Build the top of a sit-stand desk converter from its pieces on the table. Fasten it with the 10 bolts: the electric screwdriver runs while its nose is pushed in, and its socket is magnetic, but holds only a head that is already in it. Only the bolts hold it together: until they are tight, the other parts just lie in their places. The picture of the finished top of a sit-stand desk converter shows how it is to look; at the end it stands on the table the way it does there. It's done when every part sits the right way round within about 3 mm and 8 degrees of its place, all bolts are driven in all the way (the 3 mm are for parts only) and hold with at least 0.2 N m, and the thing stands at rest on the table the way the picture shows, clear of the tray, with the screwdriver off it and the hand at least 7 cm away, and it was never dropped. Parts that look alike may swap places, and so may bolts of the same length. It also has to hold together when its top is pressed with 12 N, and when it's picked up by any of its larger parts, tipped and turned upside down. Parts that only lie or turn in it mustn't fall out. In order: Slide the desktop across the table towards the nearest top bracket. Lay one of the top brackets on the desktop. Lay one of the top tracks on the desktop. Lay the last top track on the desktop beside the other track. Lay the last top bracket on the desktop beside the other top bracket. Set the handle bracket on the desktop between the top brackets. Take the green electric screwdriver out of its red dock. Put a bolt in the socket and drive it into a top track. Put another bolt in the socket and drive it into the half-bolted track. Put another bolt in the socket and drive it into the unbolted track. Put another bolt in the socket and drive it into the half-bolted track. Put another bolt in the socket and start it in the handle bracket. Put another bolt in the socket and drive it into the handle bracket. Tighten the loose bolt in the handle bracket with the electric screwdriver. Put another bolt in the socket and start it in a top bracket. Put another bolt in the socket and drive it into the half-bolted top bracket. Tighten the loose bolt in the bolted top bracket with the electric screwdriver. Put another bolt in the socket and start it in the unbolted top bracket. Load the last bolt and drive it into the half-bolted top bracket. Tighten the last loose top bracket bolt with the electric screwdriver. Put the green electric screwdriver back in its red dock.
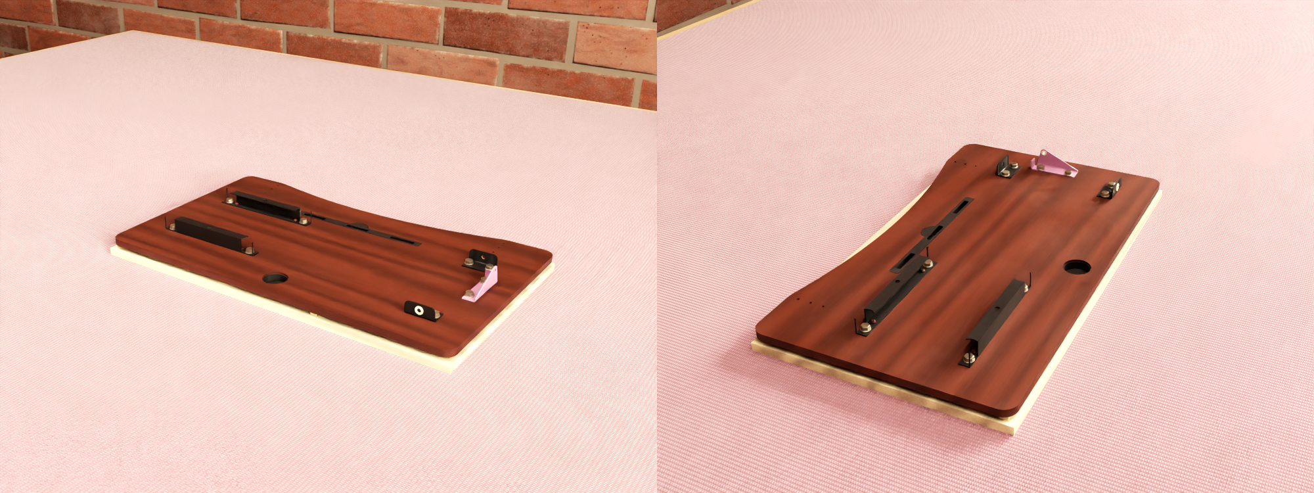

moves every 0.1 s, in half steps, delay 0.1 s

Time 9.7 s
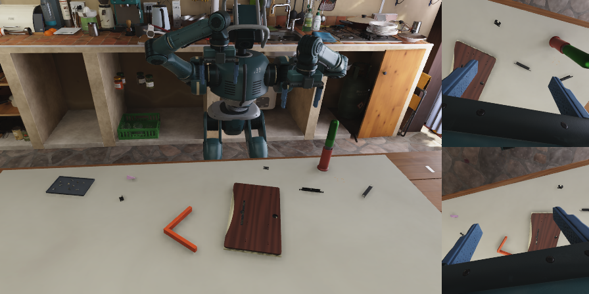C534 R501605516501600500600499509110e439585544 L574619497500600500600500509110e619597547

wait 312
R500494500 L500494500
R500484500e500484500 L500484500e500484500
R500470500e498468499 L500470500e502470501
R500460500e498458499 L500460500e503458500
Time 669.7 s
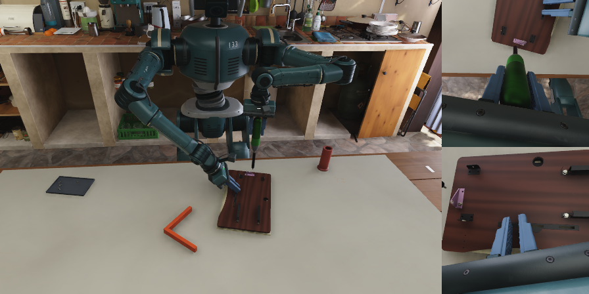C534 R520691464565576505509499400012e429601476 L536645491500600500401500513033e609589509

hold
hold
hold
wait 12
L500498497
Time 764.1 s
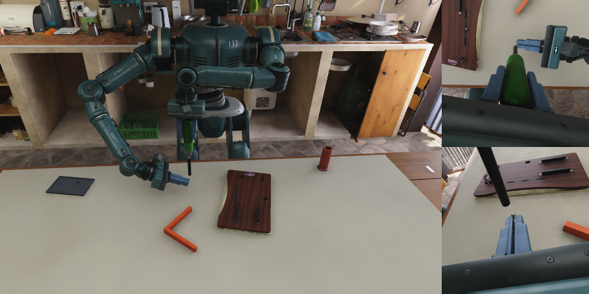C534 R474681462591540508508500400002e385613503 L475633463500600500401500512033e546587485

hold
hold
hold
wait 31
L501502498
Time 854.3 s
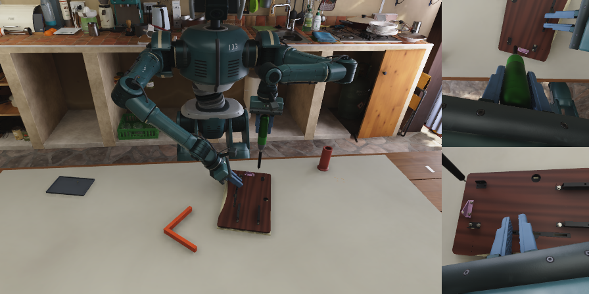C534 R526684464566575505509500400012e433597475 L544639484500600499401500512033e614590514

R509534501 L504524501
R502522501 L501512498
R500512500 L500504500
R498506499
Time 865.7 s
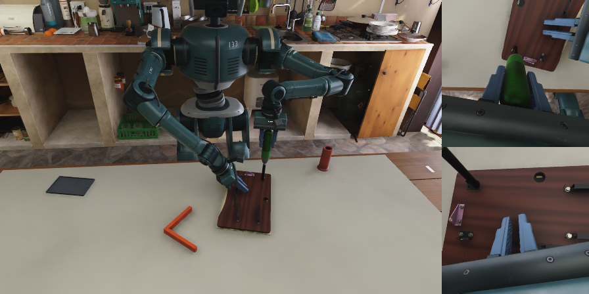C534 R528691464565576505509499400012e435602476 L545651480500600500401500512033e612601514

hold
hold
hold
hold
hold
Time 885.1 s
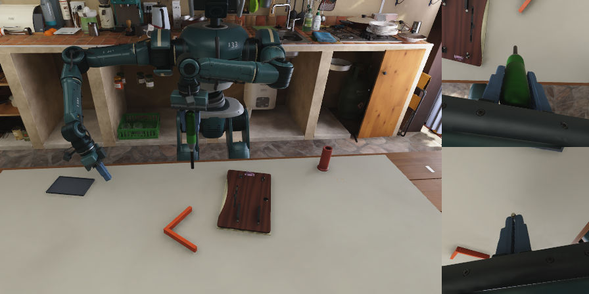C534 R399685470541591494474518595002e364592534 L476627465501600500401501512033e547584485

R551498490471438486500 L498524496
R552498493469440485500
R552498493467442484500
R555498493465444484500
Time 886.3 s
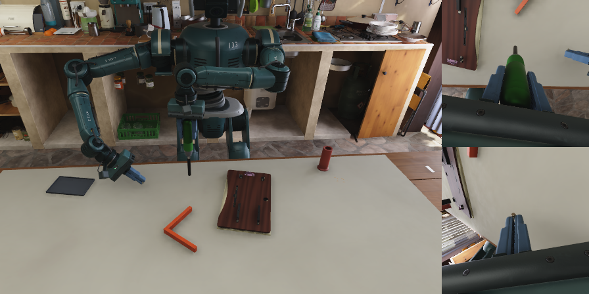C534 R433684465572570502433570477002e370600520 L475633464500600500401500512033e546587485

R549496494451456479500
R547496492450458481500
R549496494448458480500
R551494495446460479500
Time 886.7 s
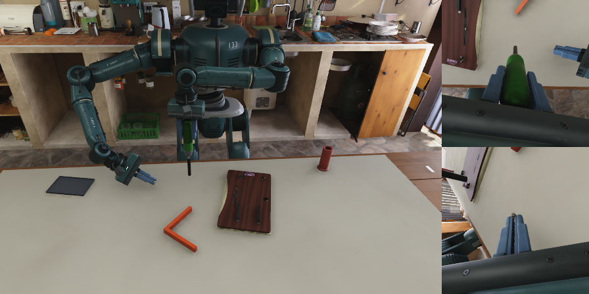C534 R445683463581559504461559429002e374607515 L475633464500600500401500512033e546587485

R551494495446462479500
R551494495445466480500
R554496494444468479500e521530485
R556498491444470479500
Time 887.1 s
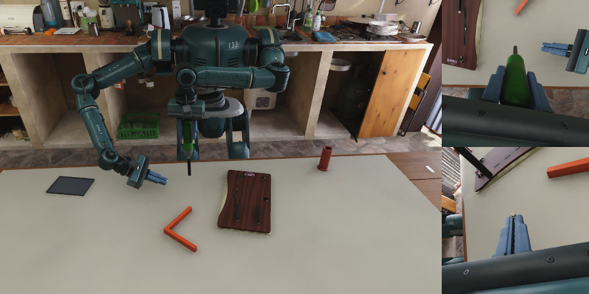C534 R454681462587549506487533407002e376612513 L475633464500600500401500512033e546587485

R561498495454474482500
R563498501471484489500
R560496506486494495500
R546496504
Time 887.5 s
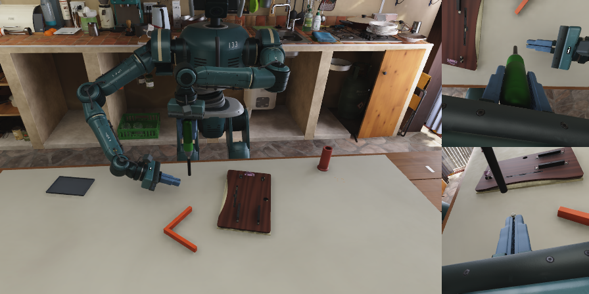C534 R467681461591540508507502400002e382619510 L475633464500600500401500512033e546587485

R529498501
R513500499
hold
hold
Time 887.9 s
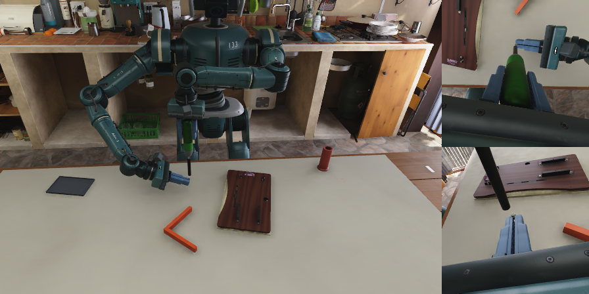C534 R474681462592540507508500400002e384620508 L475633464500600500401500512033e546587485

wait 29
L501500498
L501502496
L500504493
L500504493
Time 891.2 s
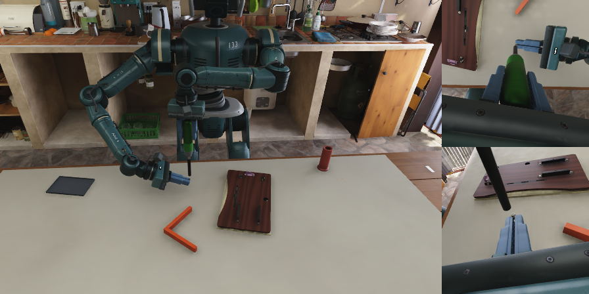C534 R474681462592540507508500400002e384620508 L475634463500600500401500512033e546588485

L501506496
L501508498
L501508498
L500504500
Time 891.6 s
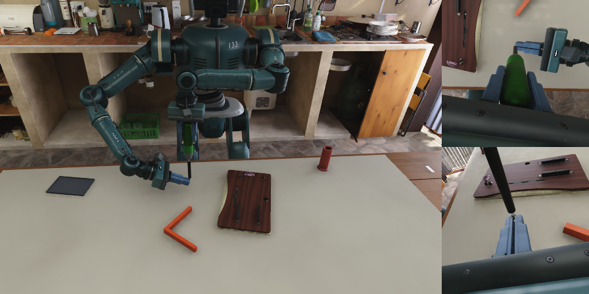C534 R474681462592540507508500400002e384620508 L475635462500600500401500512033e546588485

L500502500
hold
hold
hold
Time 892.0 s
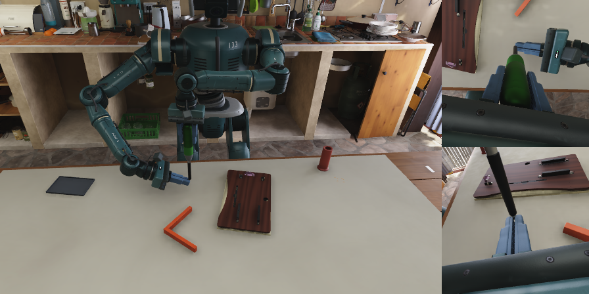C534 R474681462592540507508500400002e384620508 L475636462500600500401500512033e546589485

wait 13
L500500500500490500500
L500500500500474500500
L499502502500464500500
L498502503500462500500
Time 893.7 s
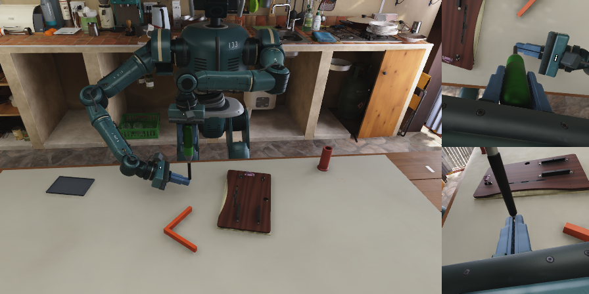C534 R474681462592540507508500400002e384620508 L475637462500600500400500500033e546589485

L498500503500462500500
R500496500 L497500500500460500500
L498500499500460500500
L498500499500462500500
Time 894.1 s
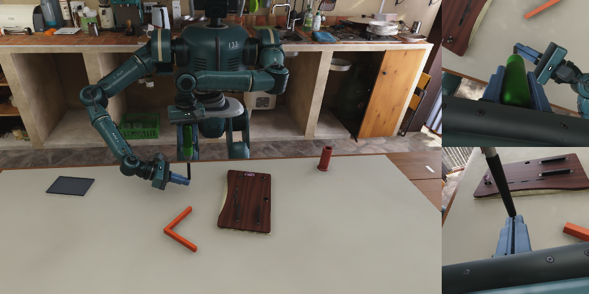C534 R474681462591540507508500400002e384620508 L474637462500600500404500471033e546589485

L501500498500462500500
L501500498500462500500
L503500500500462500500
L503500500500462500500
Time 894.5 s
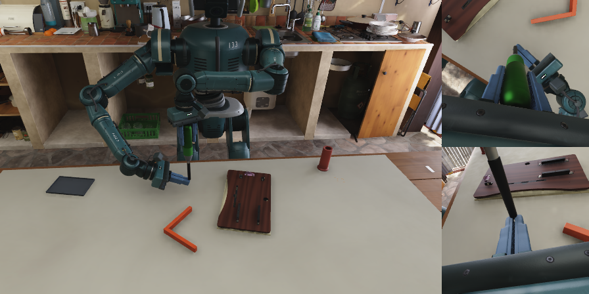C534 R474680462592540507508500400002e384620508 L474637462500600500416500445033e545589485

L502500501500462500500
L500498503500462500500
L499500502500462500500
L497500500500462500500
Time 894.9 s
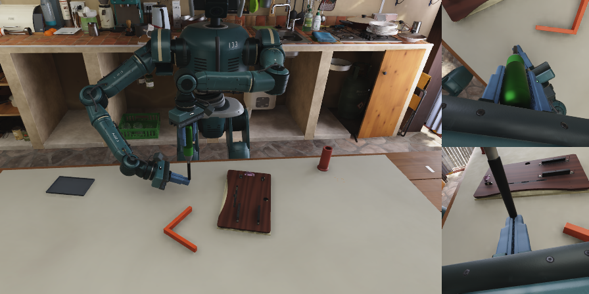C534 R474681462592540507508500400001e384620508 L475637462500600500438500422033e546590485

L497500500500462500500
L500498500500462500500
L501500498500500500500
L501500498500554500500
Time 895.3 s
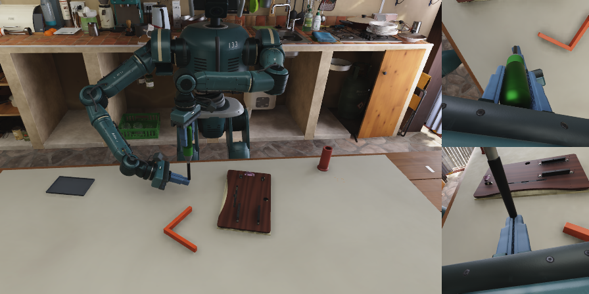C534 R474681462592540507508500400001e384620508 L474637462500600500457500410033e545590485

L500500500500586500500
L500498500500594500500
L500500500500594500500
L500500500500594500500
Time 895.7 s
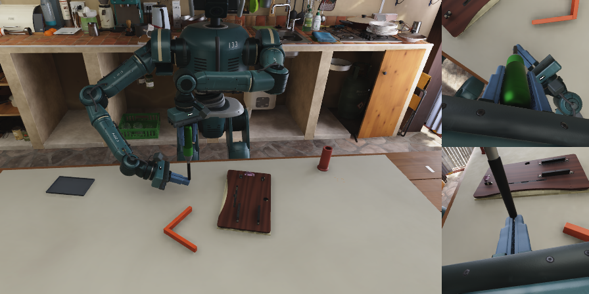C534 R474681462592540507508500400002e384620508 L474637462500600500413500451033e545589485

L500500500500596500500
L500500500500596500500
L502500501500562500500
L502500501500510500500
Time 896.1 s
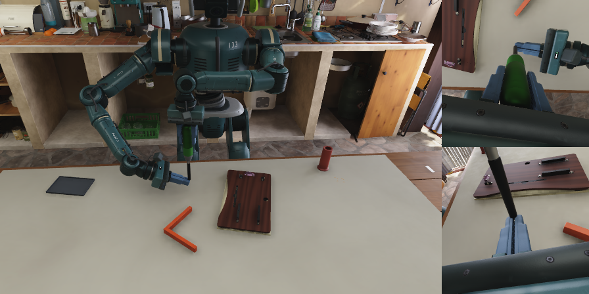C534 R474681462591540507508500400001e384620508 L474637462500600500401500517033e545588485

L500500500500484500500
hold
hold
hold
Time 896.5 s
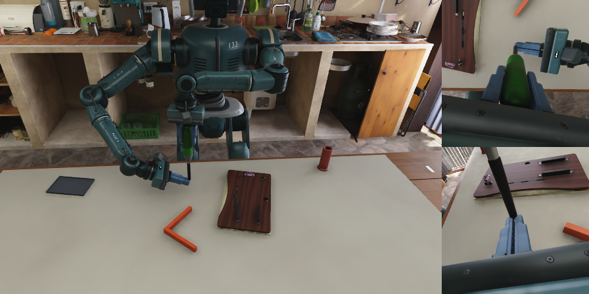C534 R474681462591540507508500400002e384620508 L474637462500600500401500513033e545588485

hold
Le503480500
hold
hold
hold
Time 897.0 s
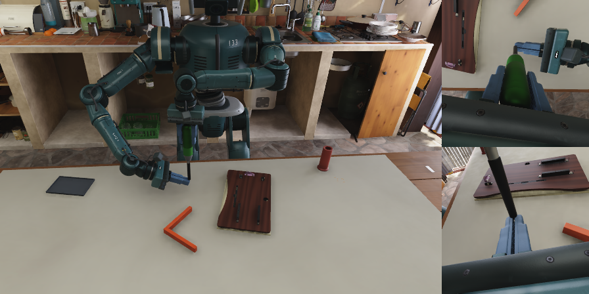C534 R474680462592540507508500400002e385619508 L474637462500600500401500513033e546586485

hold
hold
hold
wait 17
R502500501500500500514
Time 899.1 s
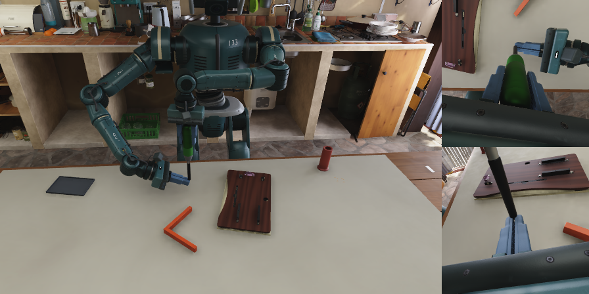C534 R474681462591540507508500400002e384619508 L474637462500600500401500513033e546586485

R502500501500500500510
hold
hold
hold
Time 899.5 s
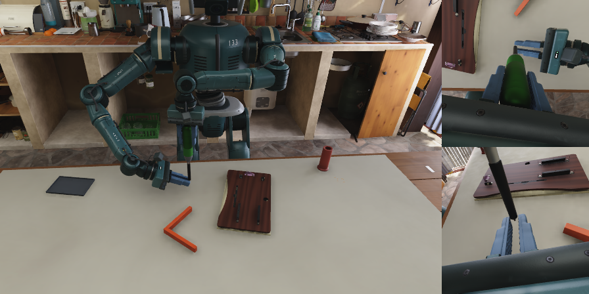C534 R474680462591540507508500400012e385619508 L474638462500600500401500513033e546586485

L504486501
L509472501
L533474509
L564488521
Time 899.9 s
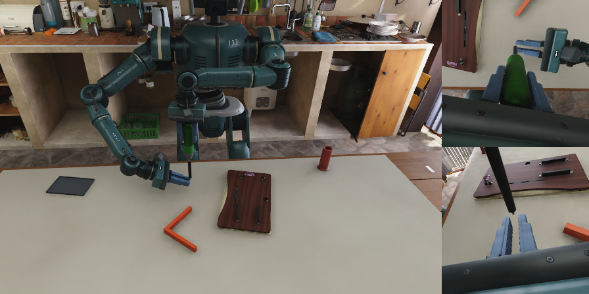C534 R474681462591540507508500400012e385619508 L476634462500600500401500513033e547585485

R498502499499500502500 L586500528
R498504499499498504500 L593506532
R526504499499500509500 L596508535
R566504501498500516500 L596508538
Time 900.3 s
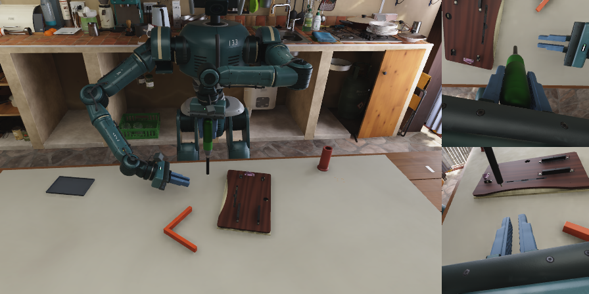C534 R474681462591542507508500400012e385619508 L494635468500600500401500513033e564585486

R595504502498500520500 L598506539
R603502501498500523500 L599506537
R602502502497500525500 L596504538
R599500503497500525500e581448418 L595504539
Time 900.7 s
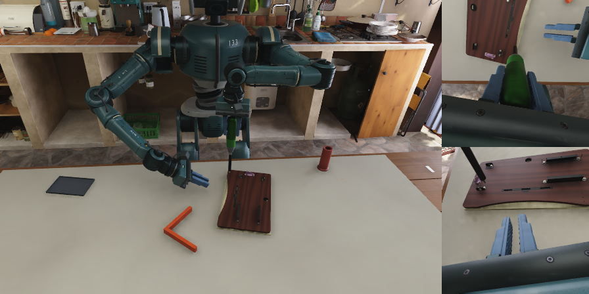C534 R494682462583555507508500400012e393617498 L515636476500600500401500512033e585587492

R597502506498500523500 L595506539
R596504503498500523500 L597510536
R592506502498500523500 L596510535
R588506502498500523500 L593508532
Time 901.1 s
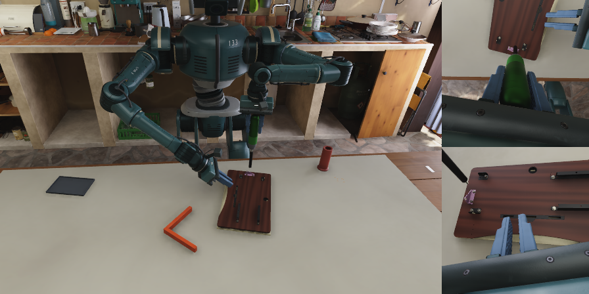C534 R516683463573568506509499400012e413606482 L535638484500600500401500513033e605588504

R566518504499502519500 L568514525
R539534504499502512500 L537526514
R513538502 L511526505
R502528501 L502516501
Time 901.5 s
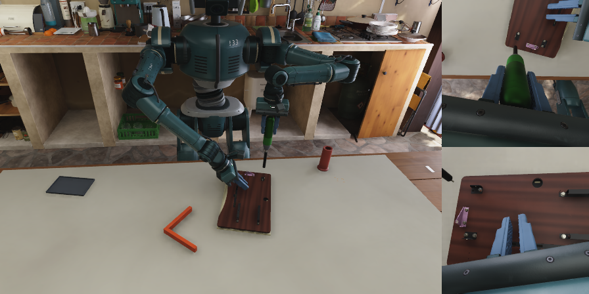C534 R528688463564576505509500400012e435598475 L547643488500600500401500513033e616590517

R500516500 L502506501
R500510500
hold
R500504500 L498498499
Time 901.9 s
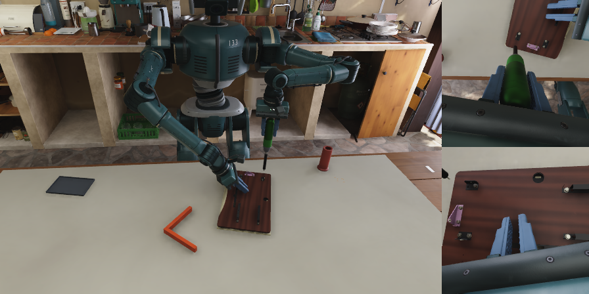C534 R528691463565576505509500400012e436602476 L548644488500600500401500513033e617591518

hold
hold
hold
hold
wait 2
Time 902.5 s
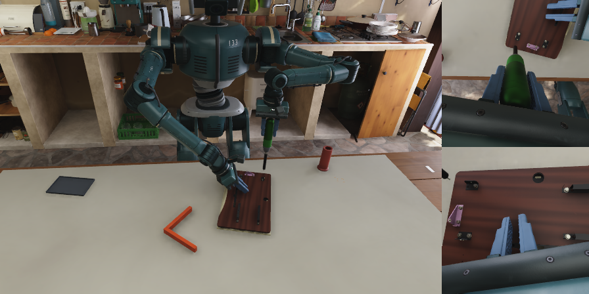C534 R528691463565576505509500400012e436602476 L547644488500600500401500513033e617591517

hold
hold
hold
hold
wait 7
